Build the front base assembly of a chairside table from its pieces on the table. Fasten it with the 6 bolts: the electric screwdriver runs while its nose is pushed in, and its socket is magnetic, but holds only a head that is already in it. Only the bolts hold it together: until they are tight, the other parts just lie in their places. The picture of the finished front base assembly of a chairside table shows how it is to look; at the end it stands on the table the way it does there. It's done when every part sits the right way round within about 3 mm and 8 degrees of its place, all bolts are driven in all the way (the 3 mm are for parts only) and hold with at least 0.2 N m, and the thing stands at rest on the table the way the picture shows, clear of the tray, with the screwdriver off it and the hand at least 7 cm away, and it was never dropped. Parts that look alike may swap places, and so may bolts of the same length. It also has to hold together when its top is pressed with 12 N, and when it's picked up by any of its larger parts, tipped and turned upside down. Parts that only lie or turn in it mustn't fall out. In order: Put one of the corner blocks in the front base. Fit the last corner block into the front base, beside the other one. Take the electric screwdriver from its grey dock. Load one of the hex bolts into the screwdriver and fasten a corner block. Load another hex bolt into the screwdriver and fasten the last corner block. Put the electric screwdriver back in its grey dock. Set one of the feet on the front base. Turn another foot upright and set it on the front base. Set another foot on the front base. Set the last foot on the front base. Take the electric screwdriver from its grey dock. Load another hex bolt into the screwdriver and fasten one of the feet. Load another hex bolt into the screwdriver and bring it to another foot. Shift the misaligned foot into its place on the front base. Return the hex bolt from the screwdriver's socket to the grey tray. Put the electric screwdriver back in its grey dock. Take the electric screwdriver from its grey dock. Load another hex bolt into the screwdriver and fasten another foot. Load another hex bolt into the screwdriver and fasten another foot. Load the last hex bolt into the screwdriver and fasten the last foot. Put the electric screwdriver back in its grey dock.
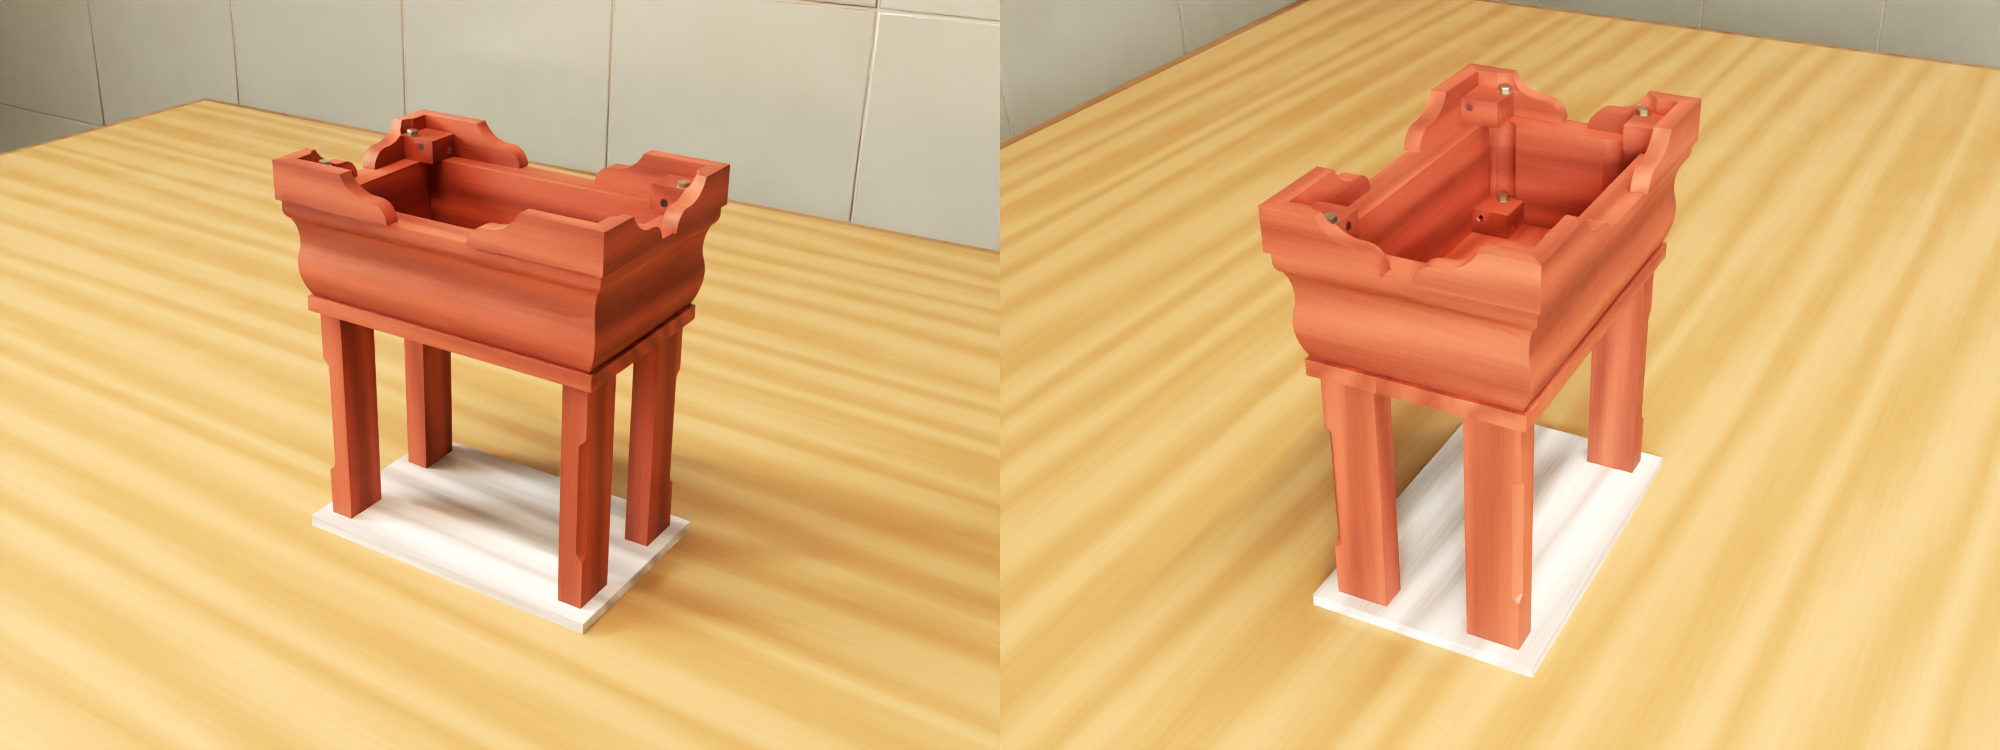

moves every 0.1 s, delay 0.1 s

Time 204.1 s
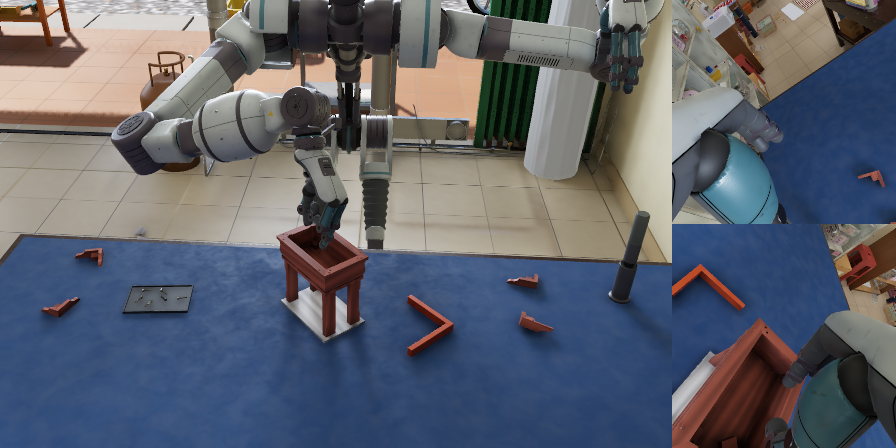C533 R486702554468595497558517420058t523507654i522617656m508555593e386682614 L635625581501600500508499600119t521514652i530370654m506370654e676652676

Rt499480498i500512497
Rt500492498
hold
Rt500498499
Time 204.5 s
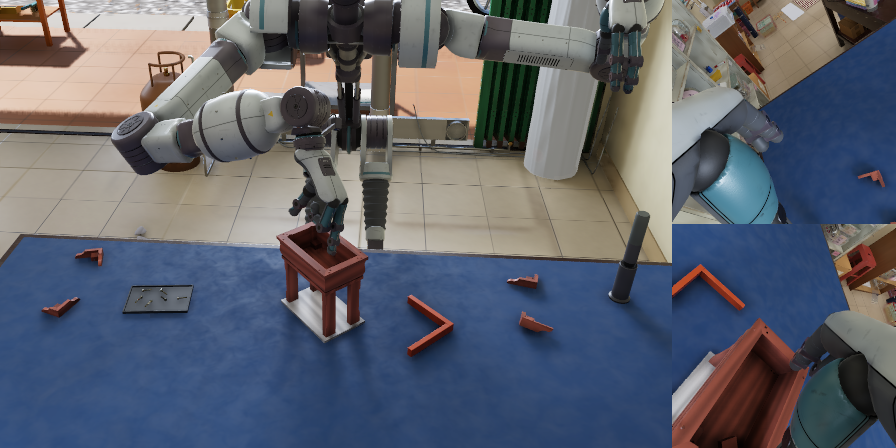C533 R486702554468595497558517420084t522487652i522629653m508555593e386682614 L635625581501600500508499600119t521514652i530370654m506370654e676652676

hold
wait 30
Rt499509502i500498501
R499501501501499500500t500511502i500495502
R499502502502498499500t500510501i500496501
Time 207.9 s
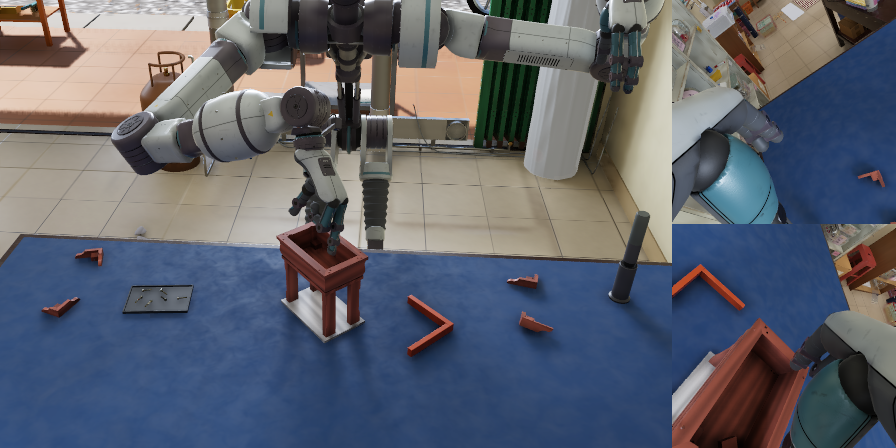C533 R486702555468595498558518421077t522493653i522627654m508555593e386682614 L635625581501600500508499600119t521514652i530370654m506370654e676652676

R498503502503498498500t500506500i500496501
R497502502504497498500t500504500i500496500
R497502502504497498500t499506500i499499499
R498502502504497497500t500506500
